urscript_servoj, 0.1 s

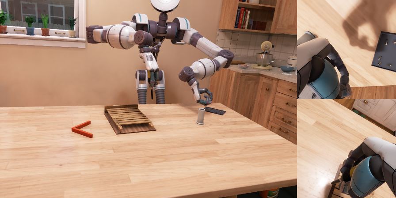R joints 99 53 -78 91 73 -69 40, 801 -287 245, -23 11 -97, 97 3 -23, 20, tips 22 39 153, 34 78 154, 9 80 154. L joints 88 30 -93 100 20 -100 -20, 733 181 113, 39 90 -19, -46 37 81, 0, tips 24 -50 133, 28 -65 135, 9 -55 88. Torso joints 489. Base. Camera 2050 -702 539, -91 30 -29, 29 96 8
servoj([1.7341, 0.9272, -1.3683, 1.5904, 1.2673, -1.2108, 0.7014]) # right
rq_move(212) # right
set_thumb([0.022, 0.039, 0.153]) # right
set_index([0.034, 0.078, 0.154]) # right
set_middle([0.009, 0.080, 0.154]) # right
servoj([1.5272, 0.5269, -1.6188, 1.7451, 0.3513, -1.7450, -0.3554]) # left
rq_move(255) # left
set_thumb([0.024, -0.050, 0.133]) # left
set_index([0.028, -0.065, 0.135]) # left
set_middle([0.009, -0.055, 0.088]) # left
set_torso([0.489])
set_base([0.000, 0.000, 0.0000])

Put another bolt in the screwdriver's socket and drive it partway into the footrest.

servoj([1.7088, 0.9879, -1.3643, 1.5707, 1.2695, -1.1645, 0.6041]) # right
rq_move(243) # right
set_thumb([0.023, 0.062, 0.145]) # right
set_index([0.032, 0.069, 0.152]) # right
set_middle([0.008, 0.067, 0.149]) # right
servoj([1.5377, 0.5241, -1.5954, 1.7061, 0.5077, -1.7643, -0.4540]) # left
set_thumb([0.024, -0.051, 0.132]) # left
set_index([0.028, -0.064, 0.135]) # left
set_torso([0.490])
